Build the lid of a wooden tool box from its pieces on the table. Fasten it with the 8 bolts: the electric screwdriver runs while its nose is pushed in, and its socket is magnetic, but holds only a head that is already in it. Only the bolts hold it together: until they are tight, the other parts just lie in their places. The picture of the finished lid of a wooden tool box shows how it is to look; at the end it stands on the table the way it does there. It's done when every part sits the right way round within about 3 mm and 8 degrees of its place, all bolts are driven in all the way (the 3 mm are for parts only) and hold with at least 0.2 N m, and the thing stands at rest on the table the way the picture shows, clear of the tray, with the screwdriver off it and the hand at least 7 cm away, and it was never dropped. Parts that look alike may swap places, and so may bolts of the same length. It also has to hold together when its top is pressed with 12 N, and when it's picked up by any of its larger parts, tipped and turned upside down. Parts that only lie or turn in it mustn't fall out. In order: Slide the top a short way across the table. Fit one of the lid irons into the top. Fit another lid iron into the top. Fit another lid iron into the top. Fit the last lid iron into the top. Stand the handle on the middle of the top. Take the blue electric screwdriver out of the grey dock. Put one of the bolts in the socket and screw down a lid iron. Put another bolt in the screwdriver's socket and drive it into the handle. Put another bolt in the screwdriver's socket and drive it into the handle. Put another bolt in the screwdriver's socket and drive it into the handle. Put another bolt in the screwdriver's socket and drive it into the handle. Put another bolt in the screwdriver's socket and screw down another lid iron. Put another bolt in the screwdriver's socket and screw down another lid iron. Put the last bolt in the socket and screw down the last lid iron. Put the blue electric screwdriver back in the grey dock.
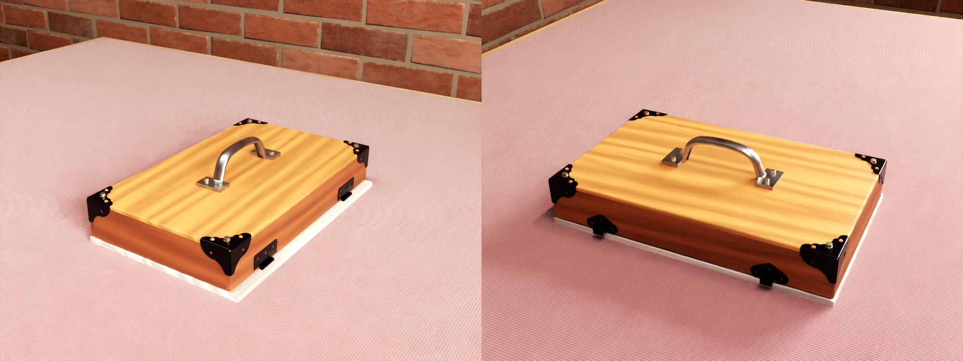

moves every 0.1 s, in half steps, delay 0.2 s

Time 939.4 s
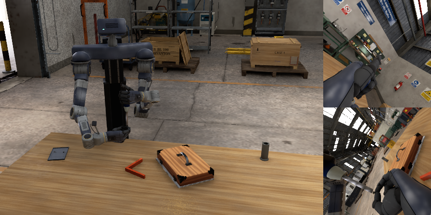C520 R449691684558488581582502442000t517540605i519552609m506545563r490543556l478542551e368685727 L434640688401491509506521598000t564404580i522464573m505465573r489467572l471455576e463698768

hold
L499500501
hold
Rt501504498
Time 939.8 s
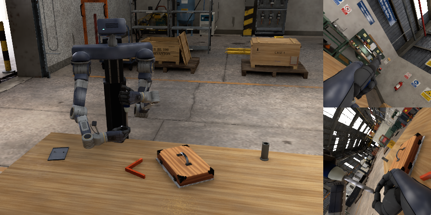C520 R449691684558488581582502442000t517540605i519552609m506545563r490543556l478542551e368685727 L434640688401491509506521598000t564404580i522464573m505465573r489467572l471455576e463698768

L500498503
L502498504
hold
L499498504
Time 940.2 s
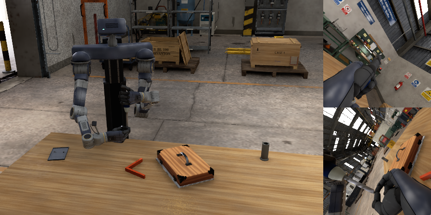C520 R449691684557488581582502442000t517540606i519552609m506545563r490543556l478542551e368685727 L434640688401491509506521598000t564404580i522464573m505465573r489467572l471455576e463698768

L497498503
Ri501495496
L499500501
L500500500
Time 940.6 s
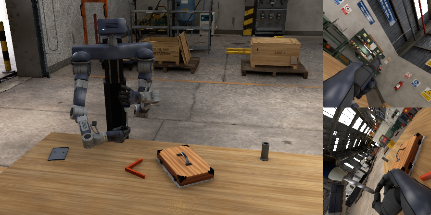C520 R449691684558488581582502442000t517540606i519552609m506545563r490543556l478542551e368685727 L434641688401491508506521598000t564404580i522464573m505465573r489467572l471455576e463698768

hold
L501498501
hold
L502498504i500499494
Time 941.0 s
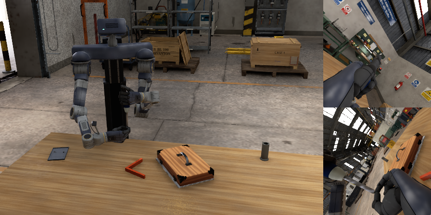C520 R449691684558488581582502442000t517540606i519552608m506545563r490543556l478542551e368685727 L434641688401491509506521598000t564404580i522464573m505465573r489467572l471455576e463698768

hold
L497498503
hold
Rt501504498
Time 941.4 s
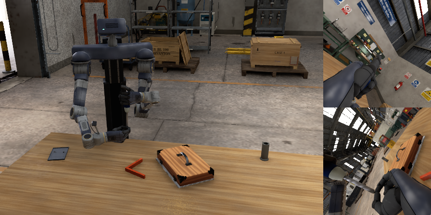C520 R449691684557488581582502442000t517540606i519552608m506545563r490543556l478542551e368685727 L434641688401491508506521598000t564404580i522464572m505465573r489467572l471455576e463698768

hold
Lm500497492
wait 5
L500500503
hold
L500502503
hold
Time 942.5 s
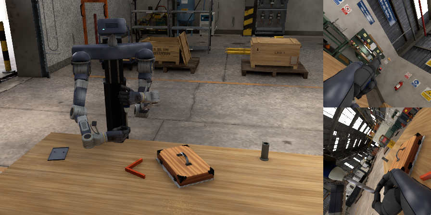C520 R449691684558488581582502442000t517540606i519552608m506545563r490543556l478542551e368685727 L434641688401491509506521598000t564404580i522464572m505465573r489467572l471455576e464698768

L500498503
L500492503
L499484504
L500476506
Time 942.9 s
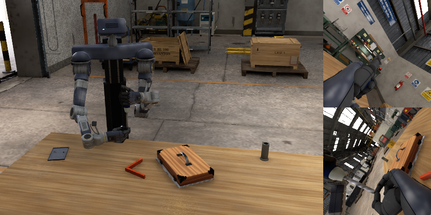C520 R449690684557488581582502442000t517540606i519552608m506545563r490543556l478542551e368685727 L434641688401491508506521598000t564404580i522464572m505465573r489467572l471455576e463698768

L500474506
hold
L500494503
hold
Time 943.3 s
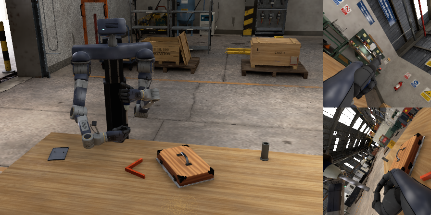C520 R449690684557488581582502442000t517540606i519552608m506545563r490543556l478542551e368685727 L434637689401491509506521598000t564404580i522464572m505465573r489467572l471455576e463698766

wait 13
Ri501494497
hold
hold
Rt501504498
hold
